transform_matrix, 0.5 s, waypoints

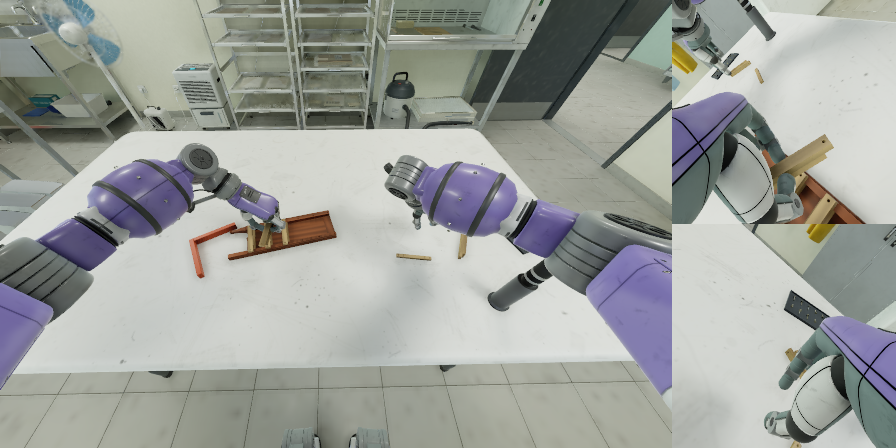R 560 -247 836, 2 -5 -100, 23 -97 5, 15, tips 15 26 124, 15 68 125, 7 44 74, -10 40 66. L 530 175 843, 6 -6 -100, 16 99 -5, 6, tips 18 -31 107, 18 -60 108, 7 -44 65, -10 -42 58. Base. Head 0 50. Camera 164 0 1307, 64 0 -77, 0 -100 0
right matrix: 0.972 0.233 0.017 0.560 0.234 -0.971 -0.046 -0.247 0.005 0.049 -0.999 0.836; gripper: 0.015; thumb: 0.015 0.026 0.124; index: 0.015 0.068 0.125; middle: 0.007 0.044 0.074; ring: -0.010 0.040 0.066
left matrix: -0.986 0.160 0.055 0.530 0.157 0.986 -0.056 0.175 -0.063 -0.046 -0.997 0.843; gripper: 0.006; thumb: 0.018 -0.031 0.107; index: 0.018 -0.060 0.108; middle: 0.007 -0.044 0.065; ring: -0.010 -0.042 0.058
base: 0.000 0.000 0.000
head: 0.000 0.873

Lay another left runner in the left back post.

right matrix: 0.972 0.233 0.016 0.560 0.234 -0.971 -0.046 -0.247 0.005 0.048 -0.999 0.836; index: 0.015 0.067 0.125; ring: -0.010 0.040 0.065
left matrix: -0.984 -0.146 0.100 0.597 -0.151 0.987 -0.053 0.082 -0.091 -0.067 -0.994 0.817; gripper: 0.000; thumb: 0.018 -0.033 0.105; index: 0.019 -0.056 0.106; middle: 0.007 -0.044 0.064
